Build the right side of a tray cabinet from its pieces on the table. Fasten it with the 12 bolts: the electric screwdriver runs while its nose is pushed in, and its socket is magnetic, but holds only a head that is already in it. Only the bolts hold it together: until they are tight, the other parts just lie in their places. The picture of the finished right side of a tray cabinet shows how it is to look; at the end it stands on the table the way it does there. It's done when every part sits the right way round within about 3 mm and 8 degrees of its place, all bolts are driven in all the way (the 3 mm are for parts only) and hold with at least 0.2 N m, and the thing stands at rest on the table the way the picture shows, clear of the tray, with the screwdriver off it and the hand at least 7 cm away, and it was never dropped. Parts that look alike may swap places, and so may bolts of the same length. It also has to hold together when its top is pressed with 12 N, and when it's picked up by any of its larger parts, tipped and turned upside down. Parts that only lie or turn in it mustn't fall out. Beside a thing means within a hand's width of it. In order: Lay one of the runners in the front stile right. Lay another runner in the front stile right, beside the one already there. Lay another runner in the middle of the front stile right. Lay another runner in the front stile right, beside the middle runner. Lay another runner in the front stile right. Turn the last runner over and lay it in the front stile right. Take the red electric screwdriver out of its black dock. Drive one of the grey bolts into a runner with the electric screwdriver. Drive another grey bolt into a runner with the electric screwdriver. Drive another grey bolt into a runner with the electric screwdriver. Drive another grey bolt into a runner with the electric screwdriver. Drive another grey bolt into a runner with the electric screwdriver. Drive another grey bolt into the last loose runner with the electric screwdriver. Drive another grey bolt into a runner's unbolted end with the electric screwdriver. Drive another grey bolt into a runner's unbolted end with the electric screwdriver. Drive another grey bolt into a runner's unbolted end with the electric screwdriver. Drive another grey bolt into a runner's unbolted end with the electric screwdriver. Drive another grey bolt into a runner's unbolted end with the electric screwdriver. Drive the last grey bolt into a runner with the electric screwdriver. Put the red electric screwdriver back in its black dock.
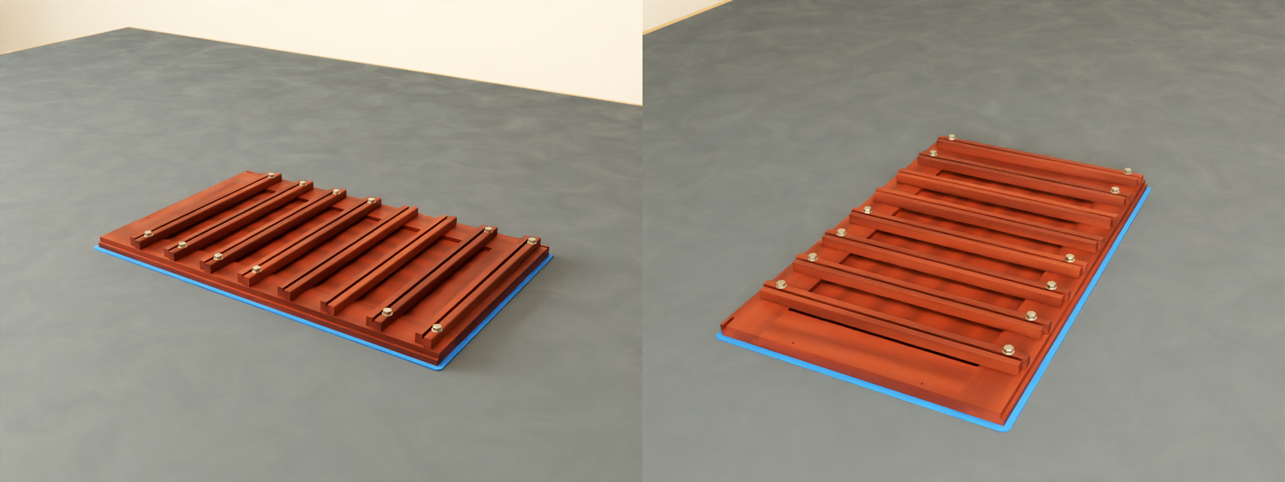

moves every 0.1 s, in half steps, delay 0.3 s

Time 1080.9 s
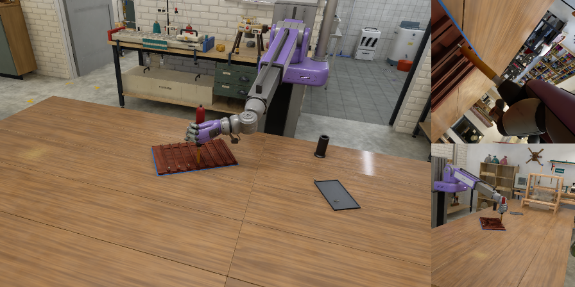C531 R479629489415509552450518415000t536564602i519532574m505529574r492526568l480528566e544608509

hold
R500498503r500500499
hold
R499500501
hold
hold
R500498503
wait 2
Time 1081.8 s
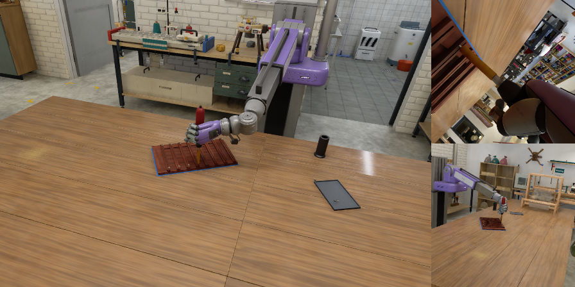C531 R479630489415509552450518415000t536564602i519532574m505529574r492526568l480528566e543609509

hold
hold
Ri501499496
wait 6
R500500503r499500498
R500502503
R500504503
R499504501
R499504501
hold
hold
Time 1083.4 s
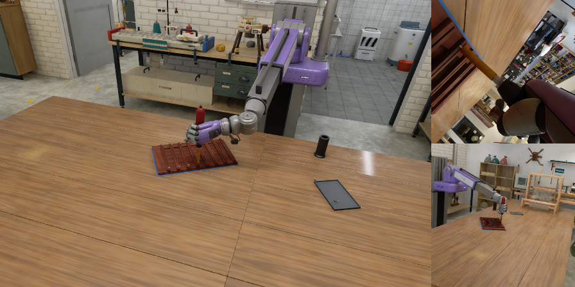C531 R479630489415509552450517415000t536564602i519531573m505529574r491526568l480528566e543609509

R499504501r500499498
hold
Rr501500498
R500504503i500499497
hold
